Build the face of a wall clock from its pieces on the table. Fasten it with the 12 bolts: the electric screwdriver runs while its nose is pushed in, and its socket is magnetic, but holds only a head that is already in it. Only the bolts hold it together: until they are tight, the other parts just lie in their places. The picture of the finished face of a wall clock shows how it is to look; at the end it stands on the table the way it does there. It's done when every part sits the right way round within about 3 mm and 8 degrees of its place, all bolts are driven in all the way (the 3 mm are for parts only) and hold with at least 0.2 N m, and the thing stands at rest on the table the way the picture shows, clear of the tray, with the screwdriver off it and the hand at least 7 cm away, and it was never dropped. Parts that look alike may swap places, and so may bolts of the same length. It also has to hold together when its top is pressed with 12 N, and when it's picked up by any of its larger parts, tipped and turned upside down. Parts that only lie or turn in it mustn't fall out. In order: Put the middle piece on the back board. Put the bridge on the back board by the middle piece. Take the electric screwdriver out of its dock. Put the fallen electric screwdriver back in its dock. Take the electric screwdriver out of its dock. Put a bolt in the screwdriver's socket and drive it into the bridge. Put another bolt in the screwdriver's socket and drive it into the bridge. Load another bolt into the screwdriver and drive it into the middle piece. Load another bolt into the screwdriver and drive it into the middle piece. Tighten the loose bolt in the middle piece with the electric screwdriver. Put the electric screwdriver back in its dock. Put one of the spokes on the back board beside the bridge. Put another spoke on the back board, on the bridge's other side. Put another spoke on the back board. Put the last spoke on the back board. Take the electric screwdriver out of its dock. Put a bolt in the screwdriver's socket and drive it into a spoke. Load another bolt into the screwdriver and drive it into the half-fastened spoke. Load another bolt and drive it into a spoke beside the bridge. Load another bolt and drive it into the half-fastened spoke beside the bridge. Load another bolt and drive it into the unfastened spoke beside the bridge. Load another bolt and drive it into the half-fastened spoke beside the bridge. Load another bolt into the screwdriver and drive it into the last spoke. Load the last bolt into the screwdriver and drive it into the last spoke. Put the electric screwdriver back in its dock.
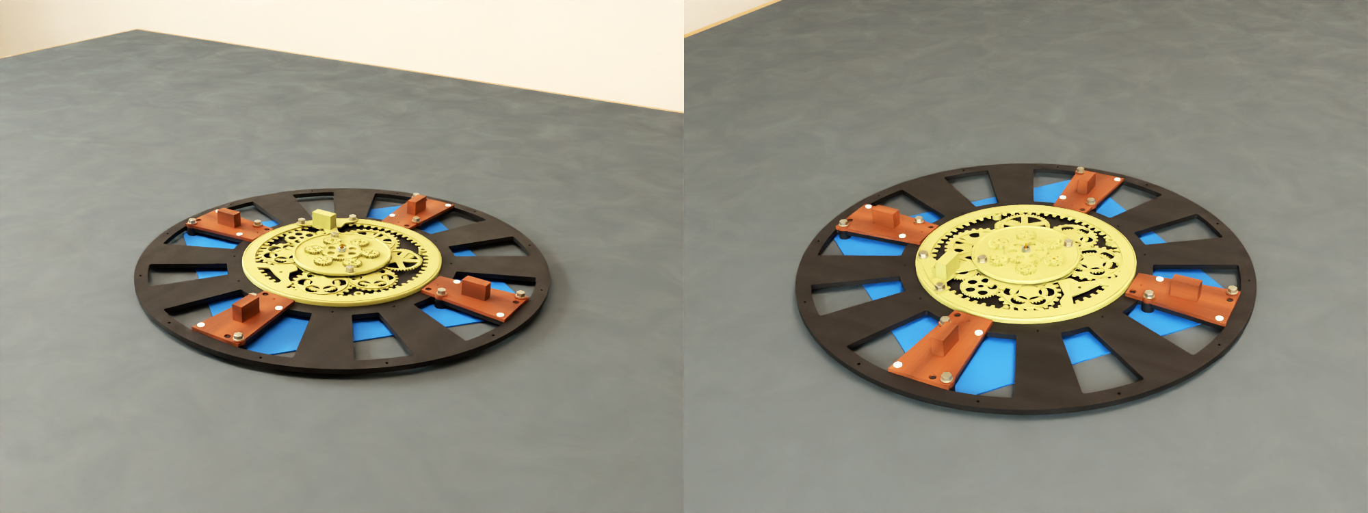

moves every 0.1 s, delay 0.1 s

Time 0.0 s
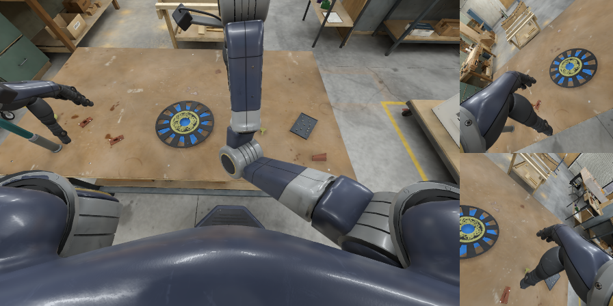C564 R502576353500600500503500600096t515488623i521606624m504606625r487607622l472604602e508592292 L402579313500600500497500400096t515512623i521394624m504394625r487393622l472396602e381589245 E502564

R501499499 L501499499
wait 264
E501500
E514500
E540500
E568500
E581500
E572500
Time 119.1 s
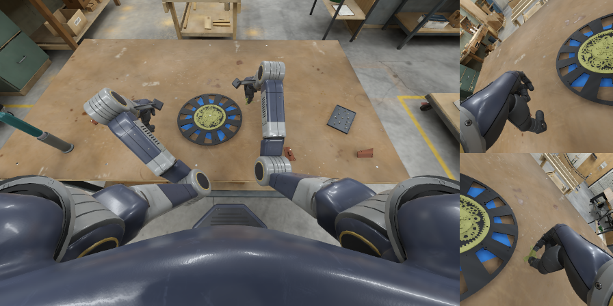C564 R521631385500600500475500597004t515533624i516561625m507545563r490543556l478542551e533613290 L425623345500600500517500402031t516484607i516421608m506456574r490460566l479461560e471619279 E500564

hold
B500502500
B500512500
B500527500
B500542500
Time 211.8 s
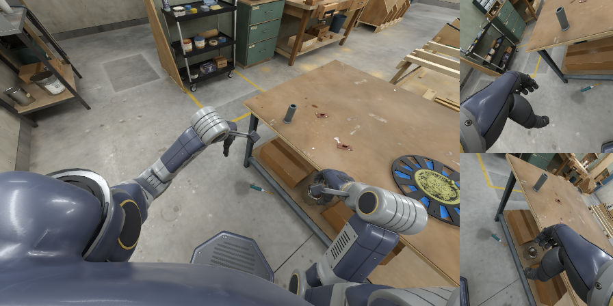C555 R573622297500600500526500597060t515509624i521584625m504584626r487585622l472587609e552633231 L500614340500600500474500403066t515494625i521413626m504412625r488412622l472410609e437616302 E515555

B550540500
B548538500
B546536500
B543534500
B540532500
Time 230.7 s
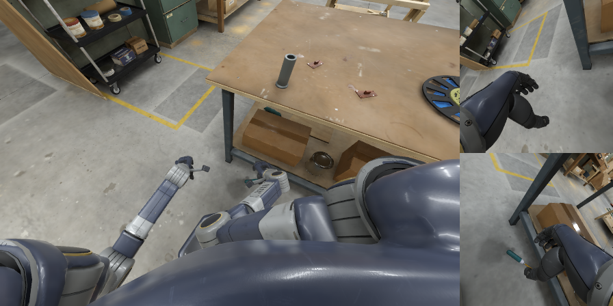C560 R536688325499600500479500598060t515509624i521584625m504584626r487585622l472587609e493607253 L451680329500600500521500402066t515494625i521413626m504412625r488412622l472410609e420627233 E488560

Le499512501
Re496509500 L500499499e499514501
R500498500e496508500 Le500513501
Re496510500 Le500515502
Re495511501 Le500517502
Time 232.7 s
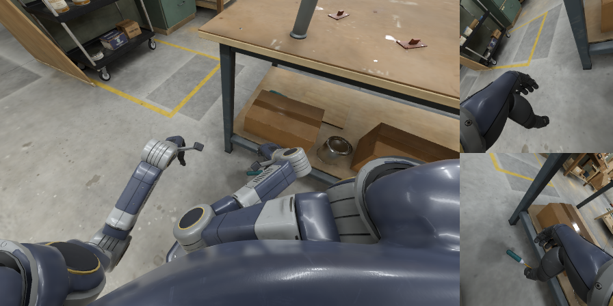C560 R536647325499600500479500598060t515509624i521584625m504584626r487585622l472587609e484594255 L451639329500600500521500402066t515494625i521413626m504412625r488412622l472410609e416624247 E488560

Re498518506 Le493513517
Re498516506 Le494512516
Re498516506 Le494511516
Re499515506 Le495510515
Re499514507 Le496509514
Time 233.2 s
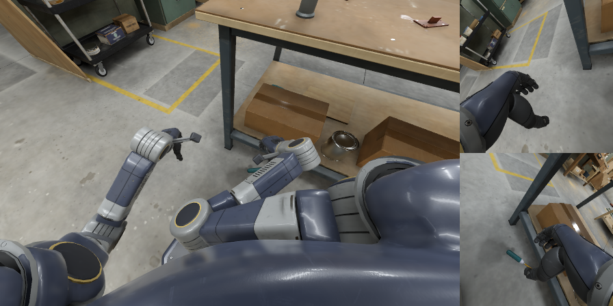C560 R536635325499600500479500598060t515509624i521584625m504584626r487585622l472587609e483592258 L451628329500600500521500402066t515494625i521413626m504412625r488412622l472410609e412620256 E488560

Re499512507 Le496507513
R501501499e499511506 Le497507512
Re499510506 Le498506510
Re500509505 Le498505509
R500500500
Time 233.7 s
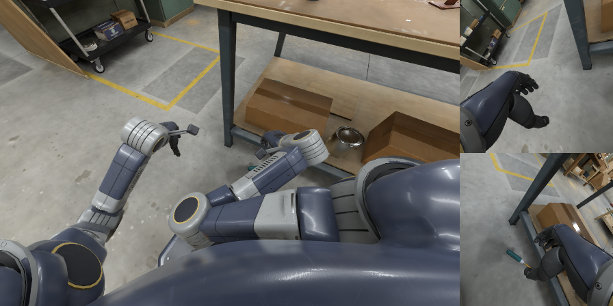C560 R536627325500600500479500598060t515509624i521584625m504584626r487585622l472587609e482591261 L451620329500600500521500402066t515494625i521413626m504412625r488412622l472410609e410616263 E488560

Re500506504 Le499504506
L501501500
hold
hold
hold
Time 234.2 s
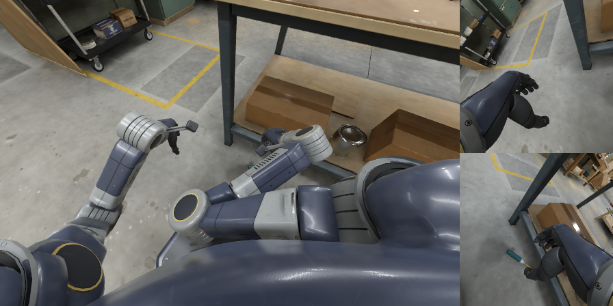C560 R536624325499600500479500598060t515509624i521584625m504584626r487585622l472587609e482590262 L451617329500600500521500402066t515494625i521413626m504412625r488412622l472410609e409614265 E488560

hold
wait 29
R500501500t500502500i500498500m500498500r500498500l500498500
R501506501501500500500t500506500
R502513502502501500500t500511500i500495500m500497500
R503526504503502501500t499500500i500499500m500499500
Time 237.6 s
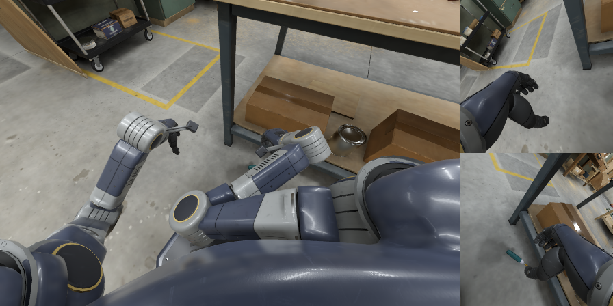C560 R536626325499600501480499598054t515513624i521583625m504583626r487583622l472585609e482591262 L451617329500600500521500402066t515494625i521413626m504412625r488412622l472410609e410615265 E488560

R504539506504503501500t500496500
R505546507505503500500e505512487
R506549507506503500500t500498500
R506550508506503501500
R505549508506504501500
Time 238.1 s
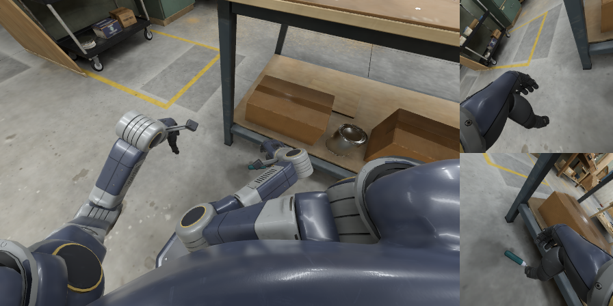C560 R539649330498600509485491598055t515512624i521582625m504582626r487583622l472585609e485596256 L451616329500600500521500402066t515494625i521413626m504412625r488412622l472410609e409614266 E488560

R505550508506504500500
R505550508506503500500e513516496
R505547508505503500500
R503542509503502500500
R501536510501501500500
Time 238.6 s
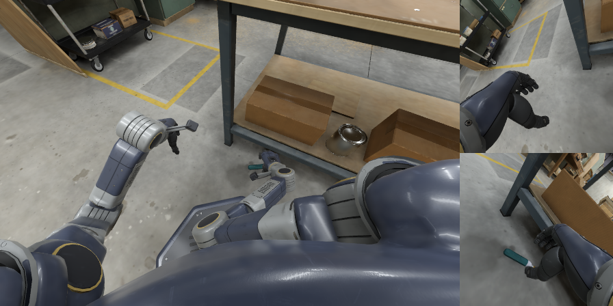C560 R541676335498598519491481598055t515512624i521582625m504582626r487583622l472585609e492605253 L451616329500600500521500402066t515494625i521413626m504412625r488412622l472410609e409614266 E488560

R501529511499501500500
R500526511498500500500
R499526510497500500500
R499526510497500499500
R499526511497500499500
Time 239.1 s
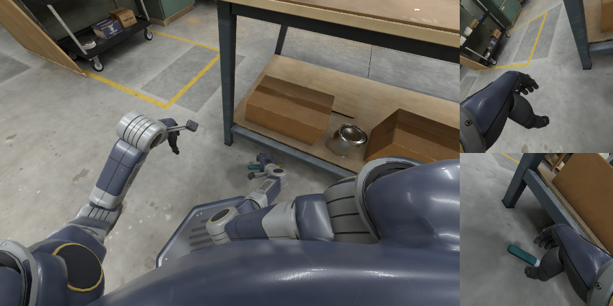C560 R541692340498599515492485598055t515512624i521582625m504582626r487583622l472585609e499613257 L451616329500600500521500402066t515494625i521413626m504412625r488412622l472410609e409614266 E488560

R499525511498500500500
R499523510498500500500
R499517507
R499510505499500500500
R499504503
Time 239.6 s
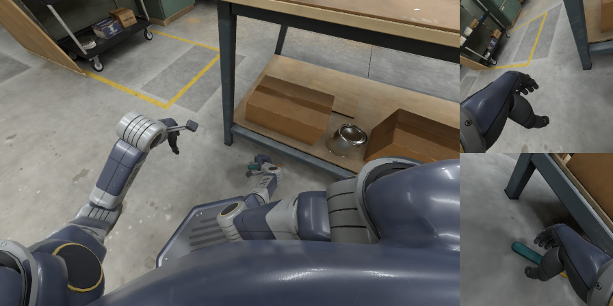C560 R541705345498599510491489599055t515512624i521582625m504582626r487583622l472585609e506618263 L451616329500600500521500402066t515494625i521413626m504412625r488412622l472410609e409614266 E488560

hold
hold
hold
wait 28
R501501501499500500500
R501504503498500499500
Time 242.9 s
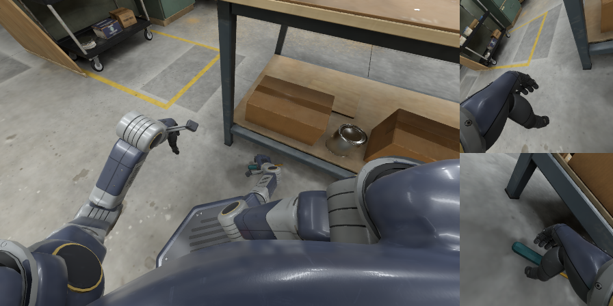C560 R541705346499599510491490599055t515512624i521582625m504582626r487583622l472585609e506618263 L451616329500600500521500402066t515494625i521413626m504412625r488412622l472410609e409614266 E488560

R500507506497500499500e500499515
R501509508495500500500
R501511509494500500500
R501511508495500499500
R500510505
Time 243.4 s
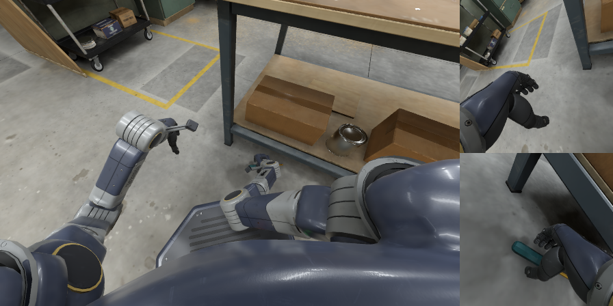C560 R541710349500600502491498600055t515512624i521582625m504582626r487583622l472585609e507617271 L451616329500600500521500402066t515494625i521413626m504412625r488412622l472410609e409614266 E488560

R500509501499500500500
R500509500
R500507500
R500505500
R500503500
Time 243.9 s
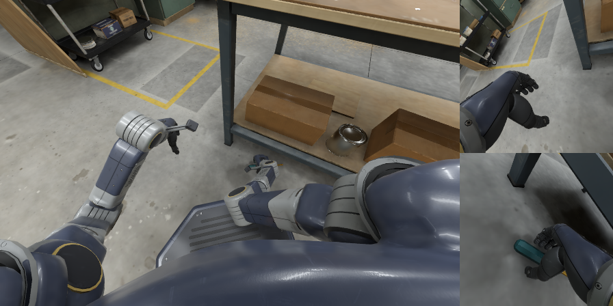C560 R541715350500600500491500600055t515512624i521582625m504582626r487583622l472585609e510618274 L451616329500600500521500402066t515494625i521413626m504412625r488412622l472410609e409614266 E488560

hold
hold
Rt500504500i500496500m500495500r500496500l500495500
Rt500505500i500495500r500495500
Rt500505500i500495500m500495500r500495500l500495500
Rt500504500i500495500m500494500r500495500l500495500
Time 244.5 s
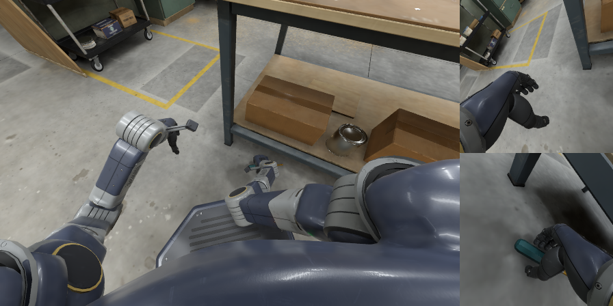C560 R541715350500600500491500600049t515514624i521579625m504578626r487580622l472581609e511619274 L451616329500600500521500402066t515494625i521413626m504412625r488412622l472410609e409614266 E488560

Rt500504500i500495500m500494500r500495500l500495500
Rt500504500i500495500m500494500r500494500l500495500
Rt500504500i500495500m500494500r500494500l500495500
Rt500504500i501495500m500494500r500494500l500495500
Rt500504500i501494500m500494500r500494500l500495500
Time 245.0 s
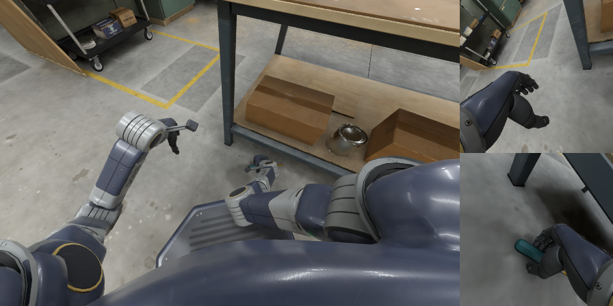C560 R541715350500600500491500600034t515521624i520571626m504569626r487571622l472573609e511619274 L451616329500600500521500402066t515494625i521413626m504412625r488412622l472410609e409614266 E488560

Rt500504500i500494500m500499500r500494500l500495500
Rt500505500i500494500m500500499r500494500l500495500
Rt500505500i500499500r500500499l500495500
Rt500507498i500495498m500496499r501497499l500494500
Rt502523493i499486496m500492498r501495498
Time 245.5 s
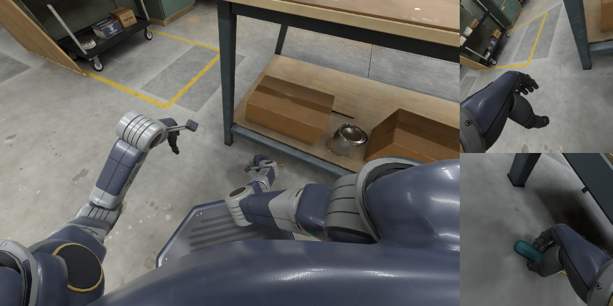C560 R541715350500600500491500600026t515525625i521565626m504567625r487565622l472565609e511619274 L451616329500600500521500402066t515494625i521413626m504412625r488412622l472410609e409614266 E488560

Rt504536485i499479492m500488496r501494498
Rt504539482i499477491m500488495r500493498l501497499
Rt504540481i499476490m501487495
Rt504539482
Rl500499500
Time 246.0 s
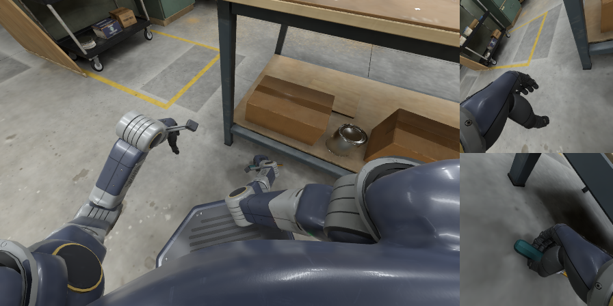C560 R541715350500600500491500600021t516527624i524564626m504564625r487564622l473560609e511619274 L451616329500600500521500402066t515494625i521413626m504412625r488412622l472410609e409614266 E488560

hold
Rt503540481
hold
Rr501494498
hold
Rl501499500
hold
Ri495476490
Rl500499500
hold
Re507507489
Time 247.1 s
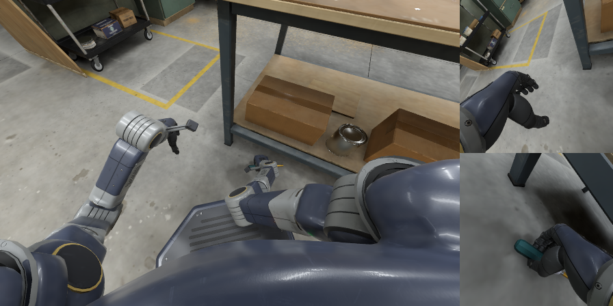C560 R541715350500600500491500600021t516528624i518564625m504564625r488564622l473560609e511619274 L451616329500600500521500402066t515494625i521413626m504412625r488412622l472410609e409614266 E488560

Rl500499500e514512480
Re517513479
Rr500496499e518512480
Rl500499500e519511482
Rt502539482e521510483
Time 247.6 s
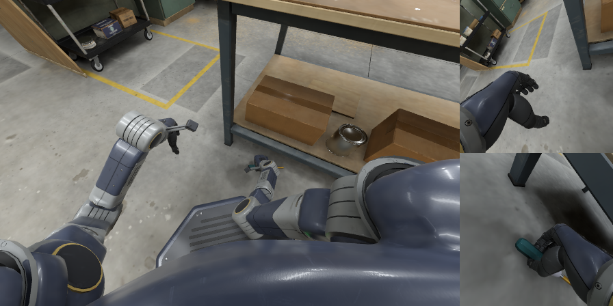C560 R541715350500600500491500600021t517528624i517565625m504564625r488562621l473558609e518624265 L451616329500600500521500402066t515494625i521413626m504412625r488412622l472410609e409614266 E488560

Re522510485
Ri503474490e523508487
Rl500501500e524507489
Rt501539482e524506490
Re523506492
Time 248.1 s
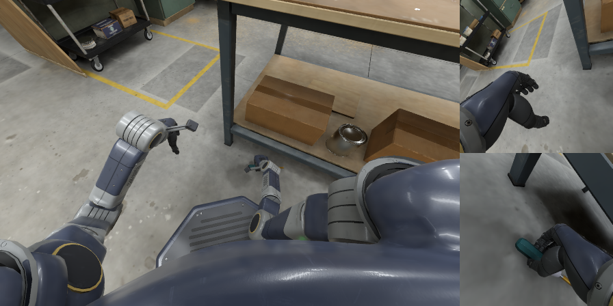C560 R541715350500600500491500600021t517528624i517565626m504564625r487562621l473558609e530629258 L451616329500600500521500402066t515494625i521413626m504412625r488412622l472410609e409614266 E488560

Rl500499500e522504494
Re520503495
Re517502497
R501498500t500538482l500501500
R501496499
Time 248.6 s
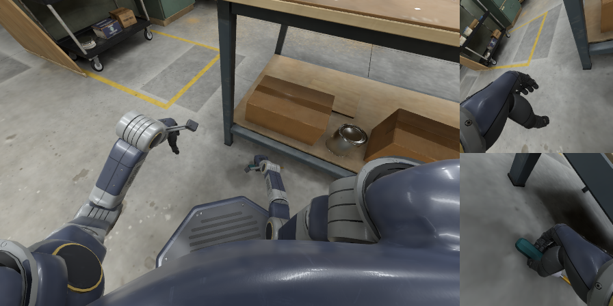C560 R541715350500600500491500600021t516528624i517565626m504564625r487562621l473558609e541631254 L451616329500600500521500402066t515494625i521413626m504412625r488412622l472410609e409614266 E488560

R500493498
R500490497l500499500
R501486492e547498489
R502483486t500538482i502474489
R502484481l500501500
